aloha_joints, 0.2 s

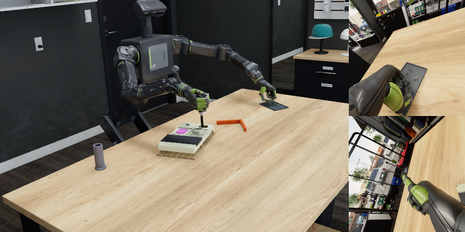R joints 56 35 -25 61 30 -32 122, 776 -397 256, 88 48 2, 45 -80 -39, 0, tips 66 95 80, 22 39 76, 5 34 72, -11 33 71, -29 43 75. L joints 72 45 -84 71 53 -49 71, 659 302 20, 11 -24 -96, -90 -44 1, 0, tips 18 -38 105, 19 -52 107, 7 -44 68, -10 -41 60, -21 -40 54. Torso joints 338. Base. Camera 1712 -1724 731, -62 71 -32, 76 64 -6
[1.258, 0.779, -1.464, 1.241, 0.917, -0.851, 1.234, 0.00, 0.018, -0.038, 0.105, 0.019, -0.052, 0.107, 0.007, -0.044, 0.068, -0.010, -0.041, 0.060, -0.021, -0.040, 0.054, 0.985, 0.612, -0.439, 1.058, 0.521, -0.559, 2.127, 0.00, 0.066, 0.095, 0.080, 0.022, 0.039, 0.076, 0.005, 0.034, 0.072, -0.011, 0.033, 0.071, -0.029, 0.043, 0.075, 0.338, 0.000, 0.000, 0.000]

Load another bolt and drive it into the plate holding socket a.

[1.258, 0.780, -1.481, 1.306, 0.876, -0.846, 1.344, 0.00, 0.018, -0.040, 0.105, 0.019, -0.051, 0.106, 0.007, -0.044, 0.068, -0.010, -0.041, 0.060, -0.021, -0.040, 0.054, 0.970, 0.611, -0.442, 1.128, 0.533, -0.609, 2.191, 0.00, 0.064, 0.096, 0.080, 0.022, 0.041, 0.071, 0.005, 0.037, 0.067, -0.011, 0.035, 0.067, -0.029, 0.043, 0.073, 0.339, 0.000, 0.000, 0.000]
